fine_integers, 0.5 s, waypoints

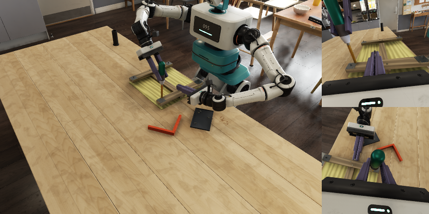R 531 96 178, -6 63 -78, 99 10 0, 32. L 438 124 89, 7 -98 -18, -100 -7 0, 2. Base. Camera 1138 889 839, -46 -61 -65, -80 60 -1
53074,9627,17849,-17193,-19096,-6110,3182,43805,12417,8931,13997,-13076,11652,185,0,0,0

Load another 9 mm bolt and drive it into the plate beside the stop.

52954,9468,16649,-17232,-19167,-6015,0,43943,12448,8782,14017,-13106,11622,0,8,-2,1
